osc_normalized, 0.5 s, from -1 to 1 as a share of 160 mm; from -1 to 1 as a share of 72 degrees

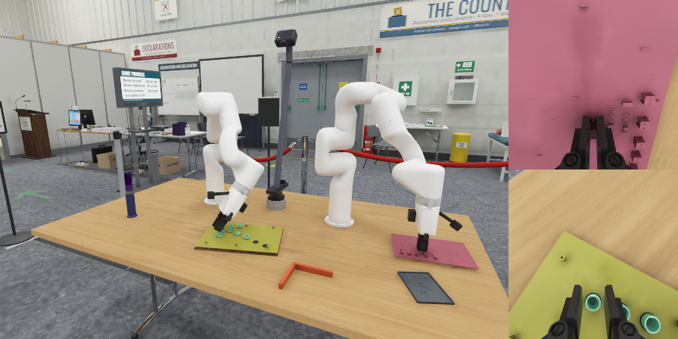R 439 -58 70, 40 -40 -82, -71 -71 0, 24. L 221 652 39, 0 0 -100, 100 10 0, 7. Camera 1371 569 547, -87 -44 -23, -45 89 -1

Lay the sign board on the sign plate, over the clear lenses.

[0.027, -0.056, 0.085, 0.002, 0.004, -0.019, -0.16, -0.003, 0.003, 0.091, 0.000, 0.000, 0.000, 1.00]
